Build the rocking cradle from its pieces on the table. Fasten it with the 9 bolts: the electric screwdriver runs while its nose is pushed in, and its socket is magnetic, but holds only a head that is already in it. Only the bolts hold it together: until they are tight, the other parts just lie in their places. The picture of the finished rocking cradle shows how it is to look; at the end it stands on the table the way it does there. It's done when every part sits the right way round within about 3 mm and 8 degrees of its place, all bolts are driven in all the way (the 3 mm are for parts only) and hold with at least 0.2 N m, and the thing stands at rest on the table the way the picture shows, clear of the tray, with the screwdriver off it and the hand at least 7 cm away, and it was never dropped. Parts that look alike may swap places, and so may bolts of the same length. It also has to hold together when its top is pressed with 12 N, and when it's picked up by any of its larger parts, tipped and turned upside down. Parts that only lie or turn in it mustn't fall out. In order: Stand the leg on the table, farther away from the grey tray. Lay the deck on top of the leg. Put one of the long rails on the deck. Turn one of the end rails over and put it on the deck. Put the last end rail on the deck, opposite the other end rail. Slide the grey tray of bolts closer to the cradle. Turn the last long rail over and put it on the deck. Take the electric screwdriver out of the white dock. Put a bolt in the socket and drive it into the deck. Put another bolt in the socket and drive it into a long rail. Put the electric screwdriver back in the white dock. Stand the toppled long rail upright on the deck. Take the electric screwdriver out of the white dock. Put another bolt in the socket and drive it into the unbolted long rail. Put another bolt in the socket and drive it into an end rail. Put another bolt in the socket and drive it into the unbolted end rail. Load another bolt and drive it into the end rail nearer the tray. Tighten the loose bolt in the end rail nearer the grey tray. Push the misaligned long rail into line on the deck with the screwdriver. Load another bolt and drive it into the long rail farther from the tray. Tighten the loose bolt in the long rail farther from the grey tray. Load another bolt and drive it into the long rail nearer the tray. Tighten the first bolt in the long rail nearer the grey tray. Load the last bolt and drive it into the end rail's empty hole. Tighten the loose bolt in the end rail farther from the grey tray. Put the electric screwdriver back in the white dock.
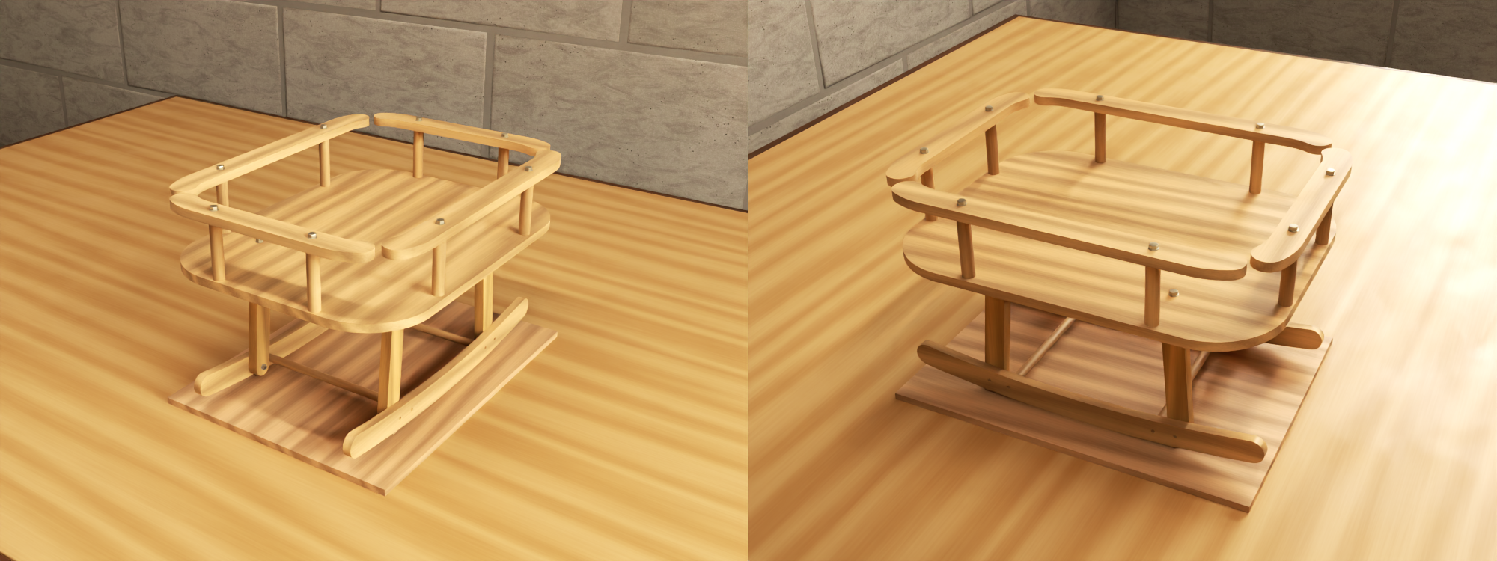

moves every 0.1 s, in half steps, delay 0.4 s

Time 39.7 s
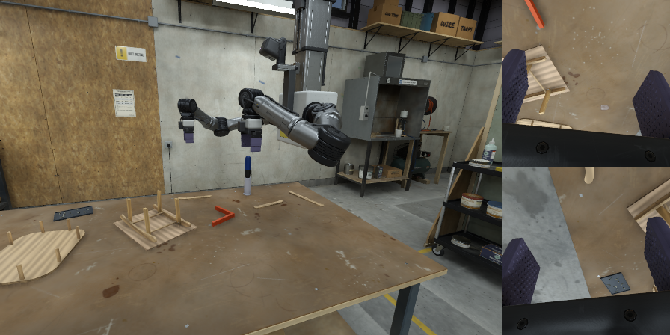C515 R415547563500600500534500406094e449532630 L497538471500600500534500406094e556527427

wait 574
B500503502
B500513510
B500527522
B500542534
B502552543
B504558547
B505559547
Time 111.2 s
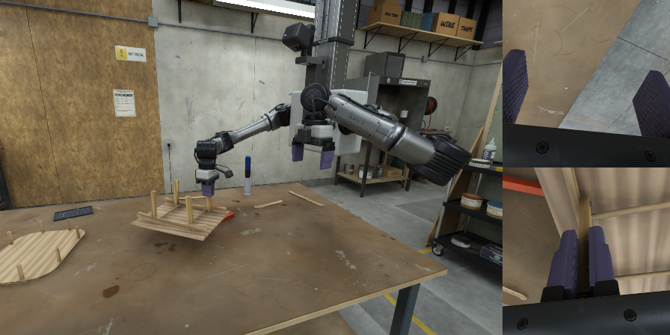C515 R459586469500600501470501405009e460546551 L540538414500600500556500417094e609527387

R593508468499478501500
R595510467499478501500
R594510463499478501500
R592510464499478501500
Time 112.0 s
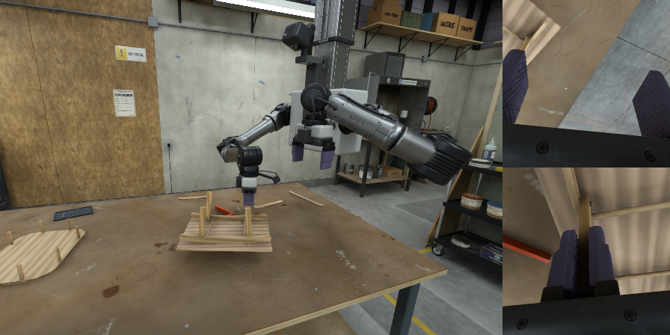C515 R499589455500600501503501400009e471551533 L540538414501600500556500417094e609527387

R575538475499476501500
R549542482497482503500
R524544491499486501500
R506540497e508510500
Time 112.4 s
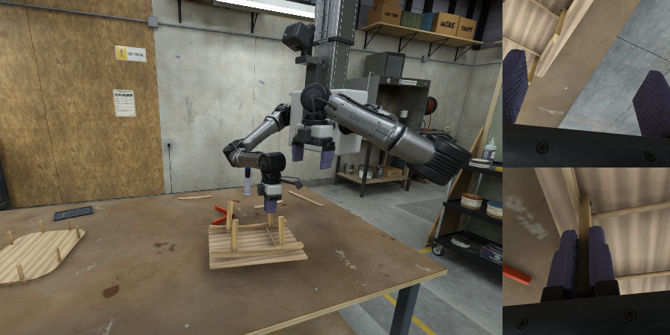C515 R519593448500600500521500402009e480553522 L540538414501600500556500417094e609527387

R499536499
R496526498
R499518499
R499508499497500500500
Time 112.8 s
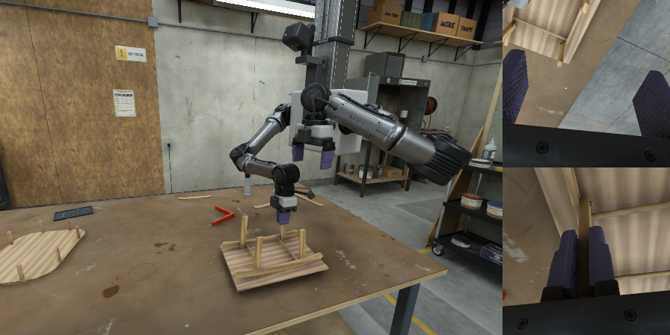C515 R528603445500600501534501406009e488557517 L540538414501600500556500417094e609527387

hold
hold
hold
hold
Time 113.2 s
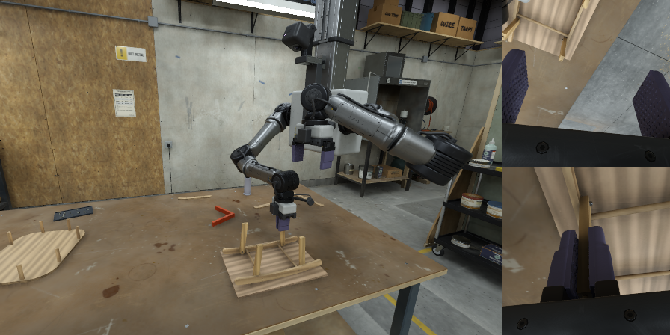C515 R528608445500600500534500406009e489559517 L540538414500600500556500417094e609527387

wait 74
R499502501500500500535
R499504501
hold
hold
hold
hold
hold
hold
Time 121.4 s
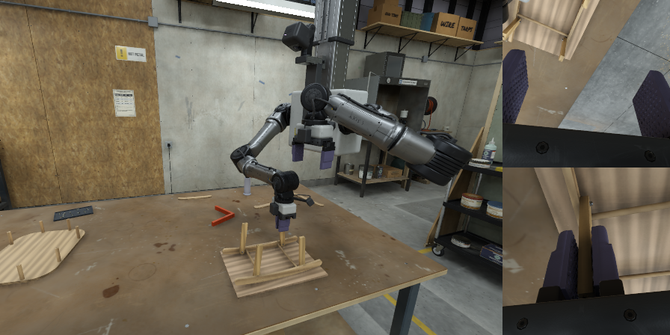C515 R528608445500600500534500406018e489559517 L540538414500600500556500417094e609527387

hold
R499488499
R497468497
R497444497
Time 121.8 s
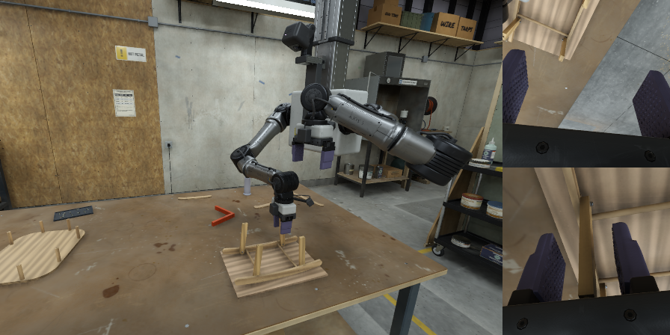C515 R528608445500600500534500406044e489559518 L540538414500600500556500417094e609527387

R499426501
R499416501e481460488
R499412499
R500410497e485452481
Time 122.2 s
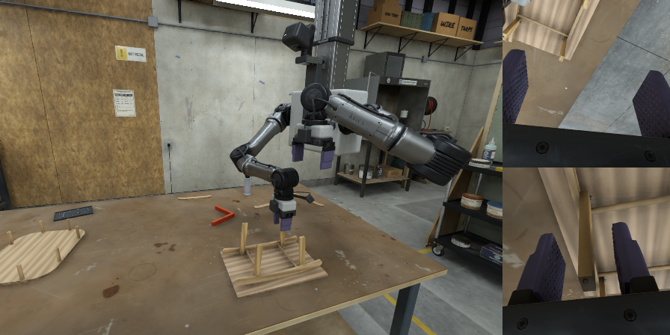C515 R527604445500600499534500406044e489558517 L540538414500600500556500417094e609527387

R501408499e475428479
R500408500e470406479
R496410501e475412485
R497412503e479414489
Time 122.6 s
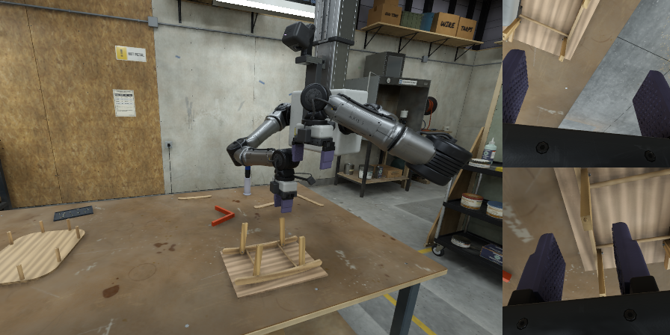C515 R527585445500600499534499406044e485550515 L540538414500600500556500417094e609527387

R499412501e482404489
R499410501e488408492
R497404503e493418495
R499402501e496412498
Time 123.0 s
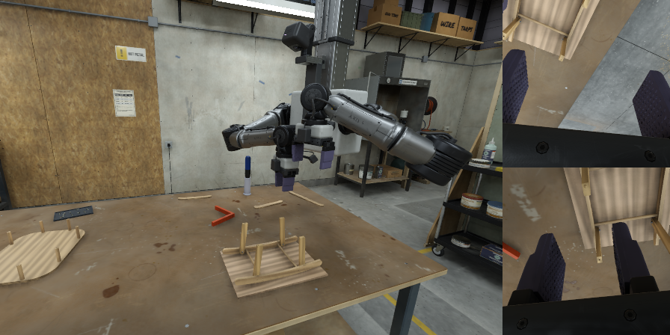C515 R527568445500600499534499406044e480533511 L540538414500600500556500417094e609527387

R501406499e501412499 Le500500500
R503406497e507406499
R504406496
R502402496e517412504
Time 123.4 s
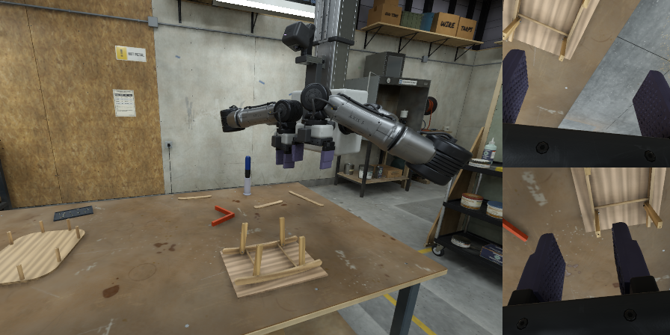C515 R527548445500600499534499406044e477514509 L540538414500600500556500417094e609527387

R500412497e517416509
R499424499
R500446497e514456503
R500470497
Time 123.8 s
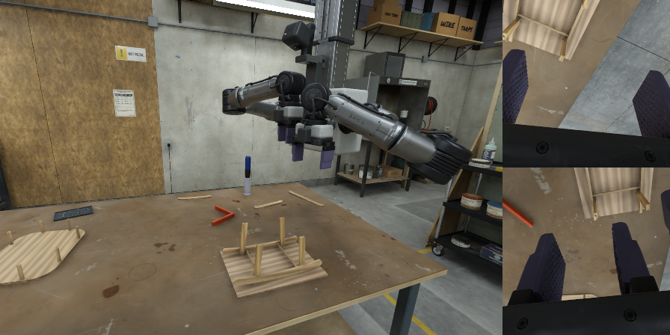C515 R527524444500600499534499406044e478495509 L540538414500600500556500417094e609526387

hold
R500498500
hold
hold
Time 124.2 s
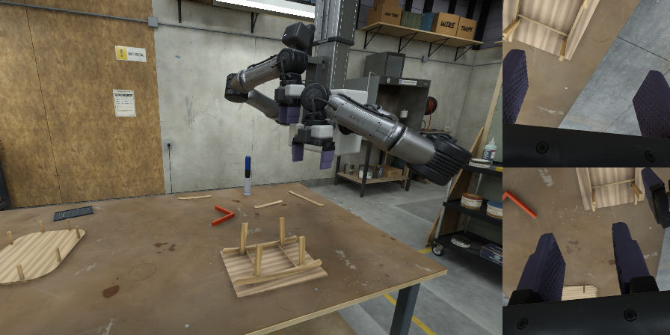C515 R527510444500600499534499406044e481481510 L540538414500600500556500417094e609527387

hold
B500499494
B499496483
B498493470
B497490458
B497487447
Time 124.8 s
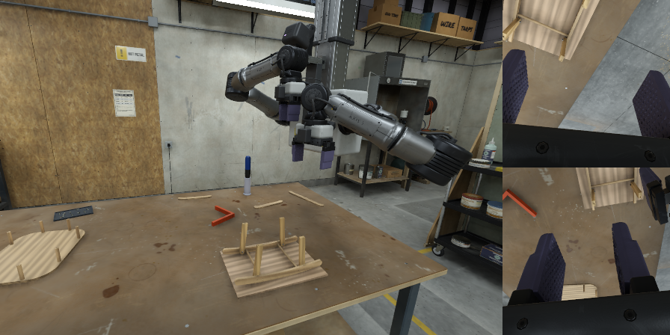C515 R527509444500600499534499406044e482480511 L540538414500600500556500417094e609527387

B498485438
B498483431
B498482426
B499481424
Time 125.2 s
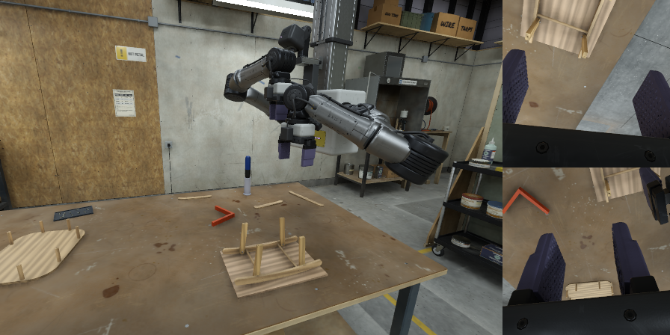C515 R519509451500600499526499403044e480480522 L530538421500600500549500413094e596527388

B501481424
B502481426
B502483430
B503485437
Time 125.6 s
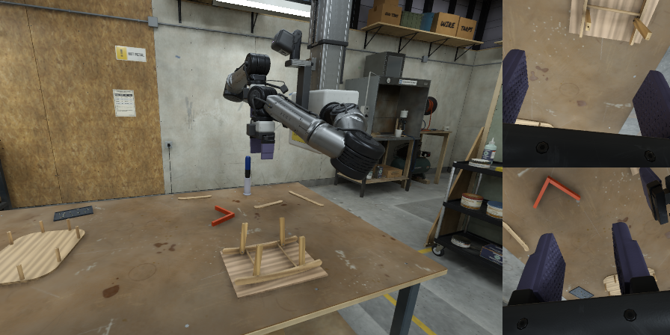C515 R499509476500600499503499400044e476480550 L502538444501600500528500404094e564527395

B504488446
B503490457
B502493469
B502496481
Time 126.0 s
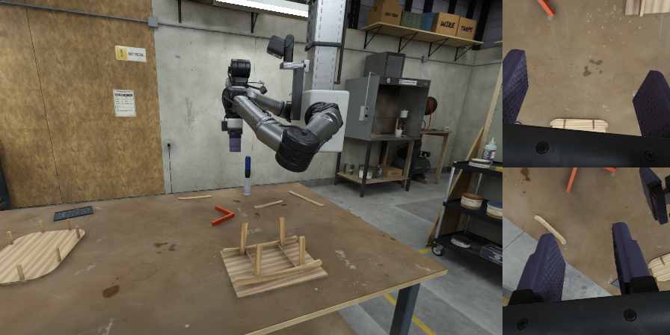C515 R485509500500600499484499401044e478480580 L482538468500600500509500400094e529527411

B501498491
B500498491
B502496480
B504493466
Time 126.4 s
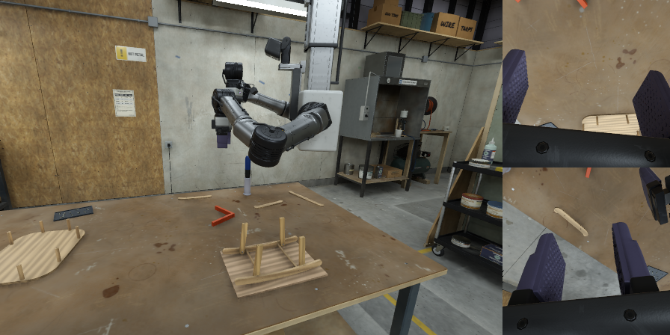C515 R477509519500600500470499405044e481480598 L470538487500600500495500400094e509527423

B505489454
B506487443
B507486435
B509485429
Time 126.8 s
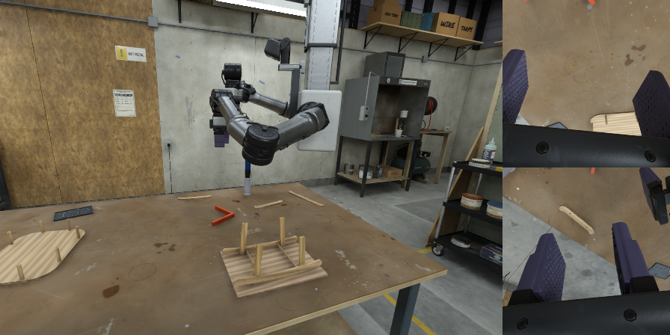C515 R475510524500600499466499406044e483480603 L466538493500600499490499400094e503527427

B511484425
B512485423
B512486424
B512487428
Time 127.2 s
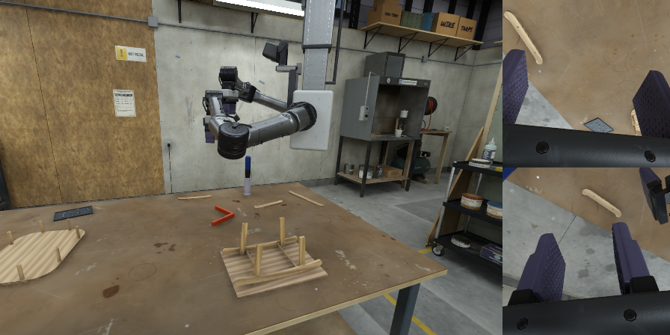C515 R469509548499600500450499414044e490480623 L455538519500600499473500404094e481527446

B512489434
B511491442
B509493452
B507495463
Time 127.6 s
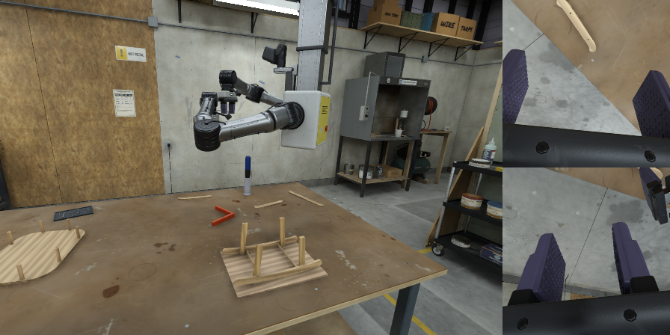C515 R466509581499600500431499427044e503480648 L445538555500600499452500412094e455527478

B505497475
B502498488
hold
hold
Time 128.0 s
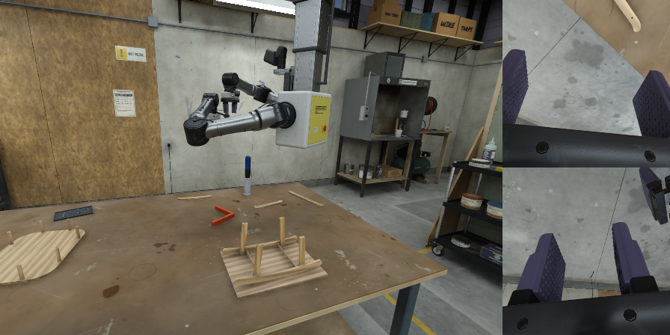C515 R467509603499600500420499440044e516480665 L442538582500600499438500421094e438527506

hold
hold
hold
hold
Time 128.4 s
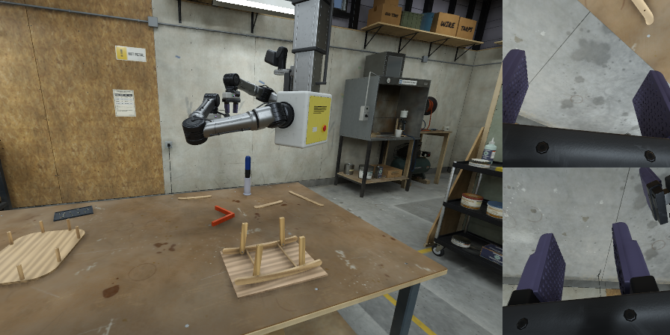C515 R468509607499600500418499442044e520480669 L443538587500600499436500423094e435527514

hold
hold
hold
hold
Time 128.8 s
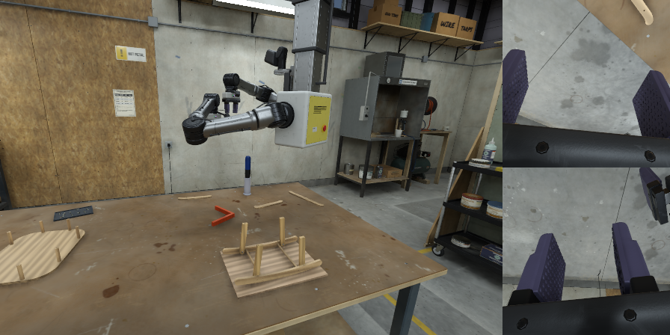C515 R468509607499600500418499442044e520480669 L443538587500600500436500423094e435527513

hold
R500504500 L500504500
R500512500 L500512500
R500520500e500522500 L500520500e500522500
R500528500 L500528500e499534501
R500536500 L500536500e497540503
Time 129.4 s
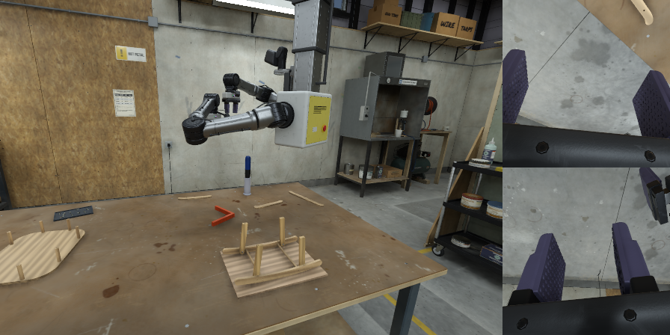C515 R468509607499600500418499442044e520480669 L443538587500600500436500423094e435527513

R500540500e501542499 L500542500e499542501
R500550500e500548500 L500550500e500550500
R500556500e500556500 L500556500e500558500
R500562500e500562500 L500562500e499564501
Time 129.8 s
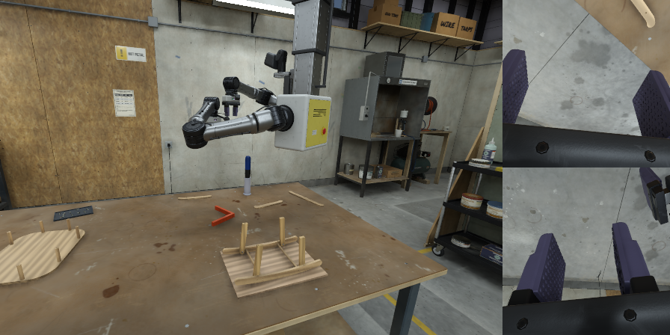C515 R468515607499600500418499442044e520484669 L443544587500600500436500423094e435531513

R501568499e501568499 L500566500e499568501
R500572500e503574497 L500570500e496572501
R500574500e506576495 L501574499e494574500
R500576500e509578492 L501576499e492576500
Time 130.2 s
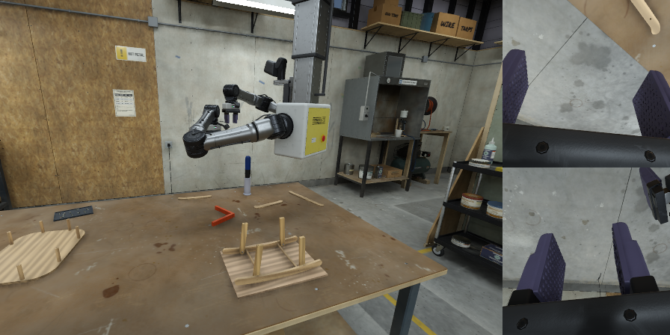C515 R468526607499600500418499442044e520495669 L442555587500600499436500423094e435542513

R500576500e512580492 L500576500e487578501
R500576500e515580489 L500576500e483580502
R500574500e516578488 L500576500e480578502
R501572501e518576487 L500574500e476578503
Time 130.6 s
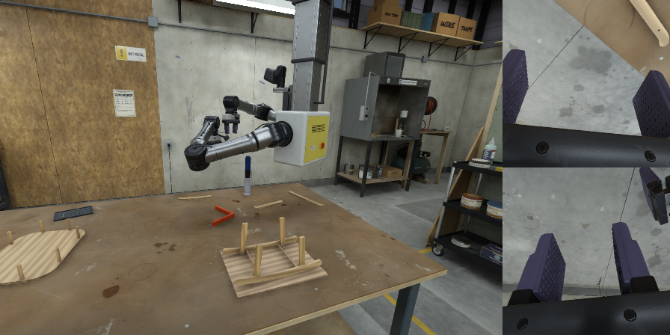C515 R468540607500600500418500442044e518510670 L442569587500600499436500423094e436557513

R501570501e520574484 L499570499e472576502
R500566500e522570483 L501564499e467572503
R500560500e523564481 L501560499e464568503
R500552500e523556481 L499554499e462562503
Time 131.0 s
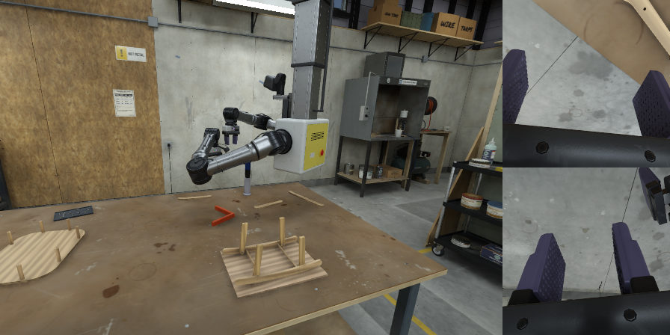C515 R468556607500600500418500442044e517526671 L443585587500600499436499424094e438573513

R500546500e523548481 L499548499e460556504
R500540500e525542480 L500540500e459550505
R500532500e525536480 L500532500e460542504
R500522500e523526481 L500522497e462532503
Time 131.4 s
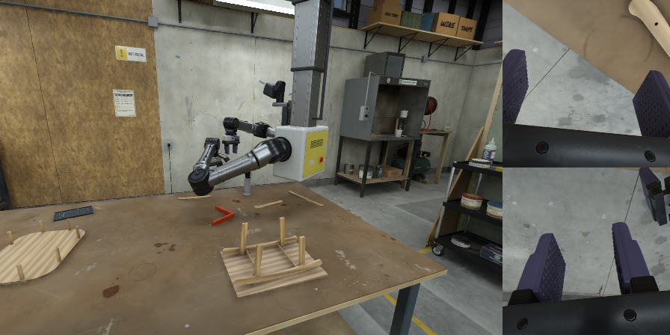C515 R468572607500600500418500442044e517541671 L443601587500600499436499424094e440587513

R500514500e523518481 L500514497e463522501
Re522510483 Le467514503
Re520504484 Le473506503
Re518502487 Le477502502
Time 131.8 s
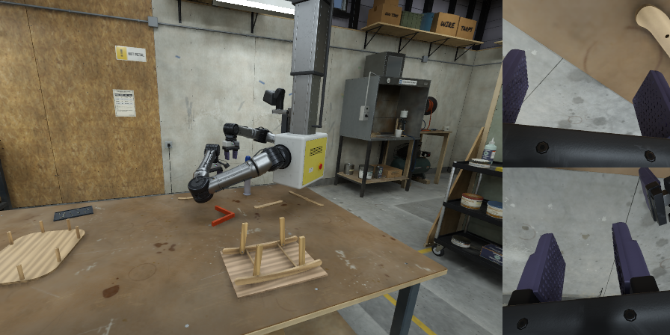C515 R468580607500600500418500442044e517549671 L443609587500600499436499424094e439596513

Re513504491 Le484502501
hold
hold
hold
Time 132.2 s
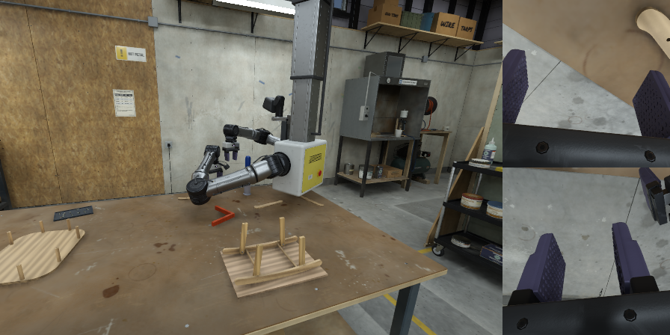C515 R468581607499600500418500442044e518551670 L443610587500600499436499424094e437599513

hold
hold
L500502500
hold
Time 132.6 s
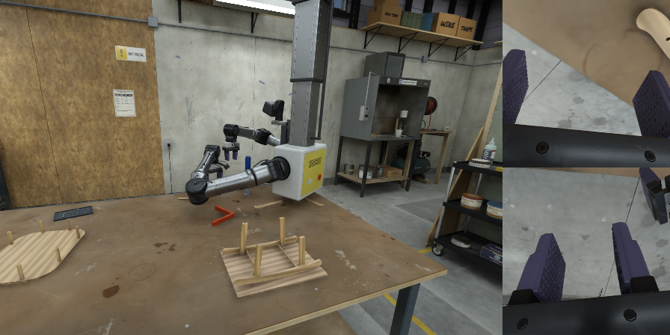C515 R468581607499600500418499442044e519551669 L443610587500600500436500423094e435599513

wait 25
L497496497499504501460
L491484487497514508460e498472489
L480474472494526514460e498452472
L467472449491536519460e508444449
L455474430486540521460e520438427
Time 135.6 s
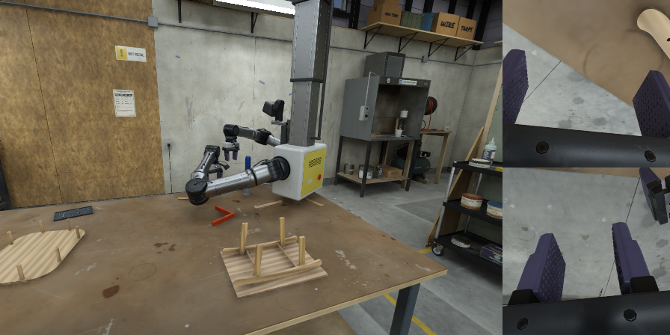C515 R468581607499600500418499442044e519552669 L443610587500600500436500423094e435599513

L448476420485540522465e530436415
L445480417485538519500e536446415
L443488417484536518500
L441492418482534516500
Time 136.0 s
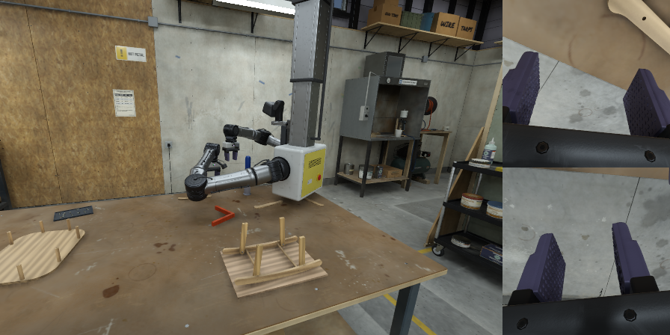C515 R468581607499600500418499442044e519552669 L440606583492600497426492433075e436591507

L440496420482532516500
L438500421481532515500
L438500421481532515500
L438502421481530515500
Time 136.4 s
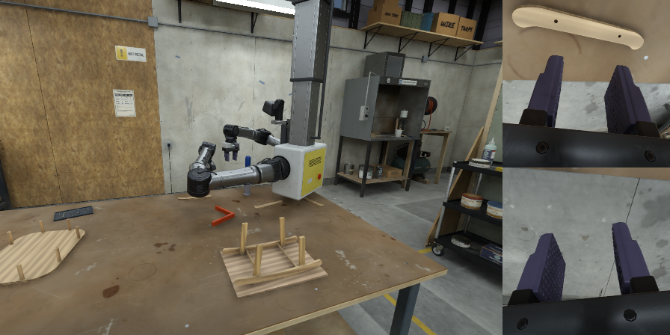C515 R468581607499600500418499442044e519552669 L427602563474596490412472462036e443580489

L437502420480528513500
L437504420478528512500
L437504420477526513500
L438504421477526513500e540494466
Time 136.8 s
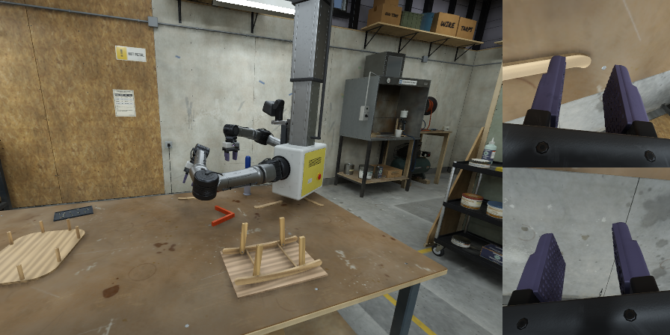C515 R468581607499600500418499442044e519551669 L415601548463592486409461486036e453578476

L440504420477526513500
L441504418475526512500
L442504420475524512500
L442508420474522510500
